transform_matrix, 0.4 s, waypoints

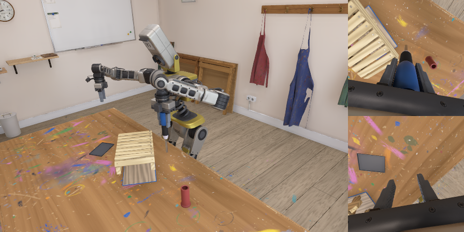R 381 -328 283, 0 0 -100, -63 -77 0, 46. L 371 359 331, 0 0 -100, -21 98 0, 36. Base. Camera 992 1244 868, -55 -72 -42, -77 63 -6
right matrix: 0.775 -0.632 0.000 0.381 -0.632 -0.775 0.001 -0.328 -0.001 -0.001 -1.000 0.283; gripper: 0.046
left matrix: -0.978 -0.209 0.000 0.371 -0.209 0.978 -0.004 0.359 0.001 -0.004 -1.000 0.331; gripper: 0.036
base: 0.000 0.000 0.000

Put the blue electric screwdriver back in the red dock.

right matrix: 0.775 -0.632 0.000 0.381 -0.632 -0.775 0.001 -0.329 0.000 -0.001 -1.000 0.283
left matrix: -0.767 -0.641 0.011 0.408 -0.641 0.768 0.007 0.509 -0.013 -0.001 -1.000 0.302; gripper: 0.026
